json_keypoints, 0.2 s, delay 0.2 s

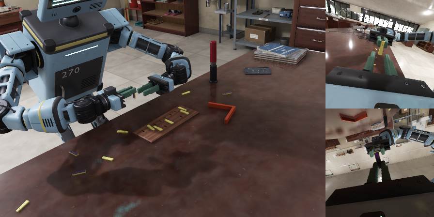R 549 -17 232, -1 100 0, -100 -1 0, 10. L 552 35 207, 0 -100 0, -100 0 0, 26. Base. Camera 1442 -632 731, -67 57 -48, 68 73 -8
{"right": {"points": [550.0, -137.1, 232.5, 564.3, -17.0, 232.3, 534.0, -17.3, 232.4]}, "left": {"points": [551.6, 155.4, 206.8, 529.0, 35.3, 207.0, 575.1, 35.5, 206.8]}, "base": [0.0, 0.0, 0.000]}

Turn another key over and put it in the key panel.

{"right": {"points": [549.9, -137.1, 232.5, 559.1, -17.0, 232.3, 539.1, -17.2, 232.4]}, "left": {"points": [549.7, 137.5, 205.6, 527.1, 17.5, 205.8, 573.2, 17.6, 205.7]}, "base": [0.0, 0.2, 0.000]}
